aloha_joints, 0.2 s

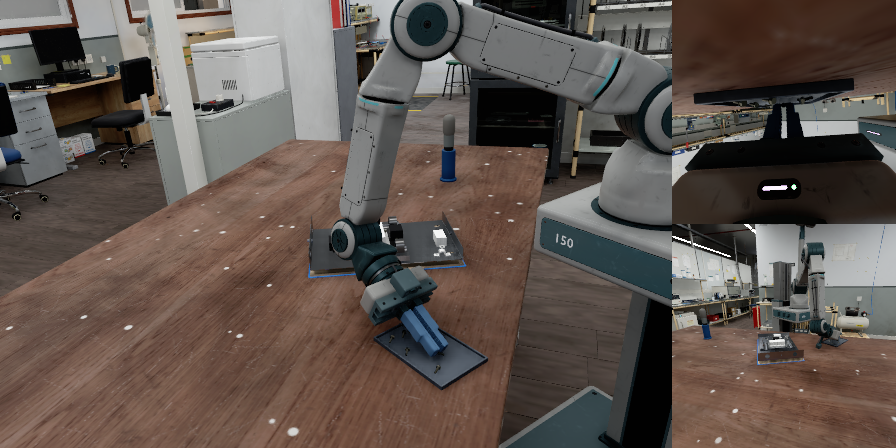R joints 37 62 3 104 47 68 13, 443 -76 19, -1 88 -48, -100 -2 0, 7. Torso joints 524. Base. Camera 864 394 497, -45 -80 -40, -85 52 -7
[0.651, 1.087, 0.046, 1.821, 0.825, 1.193, 0.227, 0.06, 0.524, 0.000, 0.000, 0.000]

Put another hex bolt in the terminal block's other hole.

[0.651, 1.087, 0.046, 1.821, 0.825, 1.193, 0.227, 0.11, 0.524, 0.000, 0.000, 0.000]
